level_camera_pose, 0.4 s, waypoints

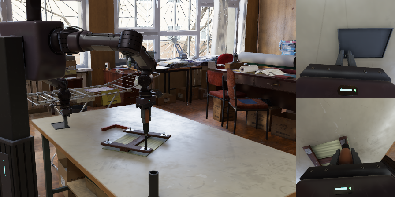R -12 456 1600, 1 100 0, -58 0 -81, 34. L -556 636 2107, 0 100 0, -37 0 93, 12. Base. Camera 651, 0 21 98, 100 0 0
R497614650501600500442500419034 L361659777500600500463500593012 B500500500

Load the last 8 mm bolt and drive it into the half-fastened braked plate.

R497613650501600500444501417001 L361659777500600500463500593000
